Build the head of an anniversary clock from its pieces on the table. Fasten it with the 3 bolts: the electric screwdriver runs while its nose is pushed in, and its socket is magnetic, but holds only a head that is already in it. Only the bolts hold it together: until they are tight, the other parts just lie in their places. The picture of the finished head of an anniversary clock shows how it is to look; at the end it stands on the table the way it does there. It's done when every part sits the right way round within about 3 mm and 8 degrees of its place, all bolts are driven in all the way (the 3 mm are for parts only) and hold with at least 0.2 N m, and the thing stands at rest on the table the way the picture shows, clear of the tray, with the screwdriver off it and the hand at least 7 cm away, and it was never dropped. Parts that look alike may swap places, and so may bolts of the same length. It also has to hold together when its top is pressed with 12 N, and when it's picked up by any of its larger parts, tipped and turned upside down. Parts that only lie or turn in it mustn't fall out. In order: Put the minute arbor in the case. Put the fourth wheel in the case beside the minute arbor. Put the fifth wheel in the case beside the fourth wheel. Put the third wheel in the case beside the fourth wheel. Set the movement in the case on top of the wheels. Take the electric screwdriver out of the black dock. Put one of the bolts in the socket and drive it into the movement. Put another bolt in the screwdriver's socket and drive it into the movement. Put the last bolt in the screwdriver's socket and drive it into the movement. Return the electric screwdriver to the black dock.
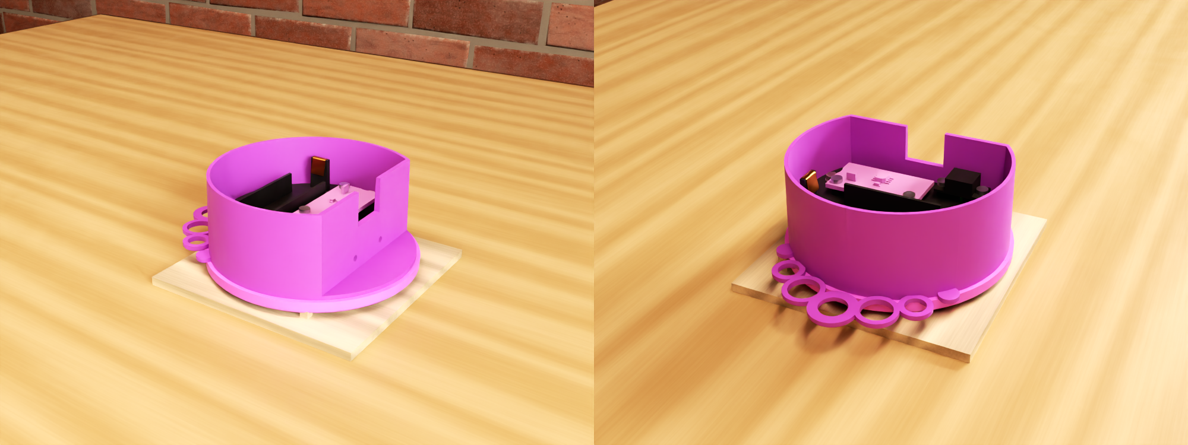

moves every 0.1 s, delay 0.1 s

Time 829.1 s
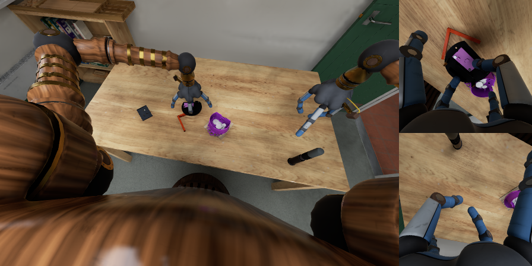C564 R627630337499600500420499559024t500478679i646500657m500522679r354500657e672560243 L491662372502600498506502600048t500535678i616500677m500467677r384500677e392564356

L540498485502516500500
L540498485502515500500
L539501485502515499500
L537503486502515499500e538504511
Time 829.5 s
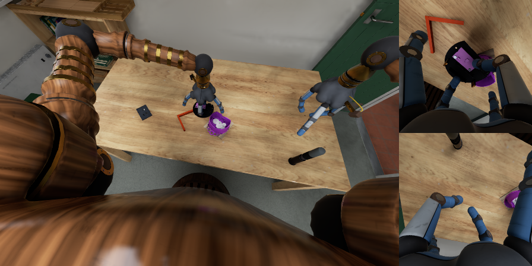C564 R627628337499600500420499559024t500478679i646500657m500522679r354500657e672558243 L509660366502600500529499596048t500535678i616500677m500467677r384500677e408563362

L535506486502515500500
L532511488502515500500
L527516489502514499500
L521517492502512499500
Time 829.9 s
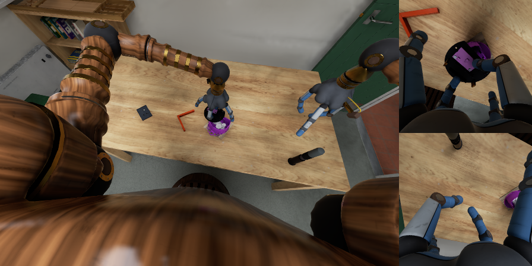C564 R626629337499600500420499559024t500478679i646500657m500522679r354500657e672559243 L524665360502600502550497586048t500535678i616500677m500467677r384500677e424567366

L515515494502509500500
L509512495502506500500e515505501
L505507497501504499500
hold
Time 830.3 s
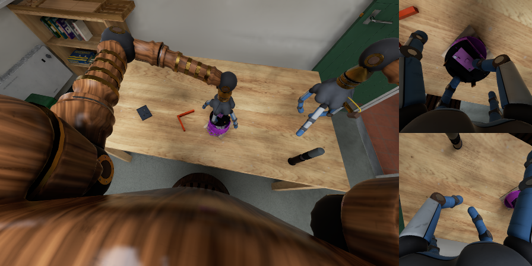C564 R626630337499600500420499559024t500478679i646500657m500522679r354500657e672559243 L531673358502600504561495579048t500535678i616500677m500467677r384500677e430571366

L499501499
hold
hold
hold
